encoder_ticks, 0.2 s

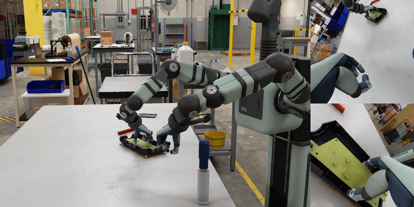R joints 112 15 15 68 67 -62 117, 466 -347 27, 10 -4 -99, -99 -9 -9, 52, tips 13 8 104, 20 75 105, 6 69 105, -9 36 47. L joints 128 23 22 72 -8 -52 -74, 593 167 175, 0 0 -100, -26 97 0, 1, tips 15 -30 90, 15 -50 91, 6 -36 62, -9 -34 55. Torso joints 630. Base. Camera 1120 1160 589, -42 -88 -22, -90 44 -1
3322,2216,2217,2821,2805,1342,3381,52,13,8,104,20,75,105,6,69,105,-9,36,47,3508,2314,2303,2870,1961,1452,1206,1,15,-30,90,15,-50,91,6,-36,62,-9,-34,55,630,0,0,2048

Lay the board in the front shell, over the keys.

3331,2225,2229,2836,2807,1357,3389,56,13,3,104,20,78,105,6,74,105,-9,36,48,3508,2315,2303,2871,1961,1452,1206,0,15,-29,91,15,-50,91,6,-36,62,-9,-34,55,630,0,0,2048
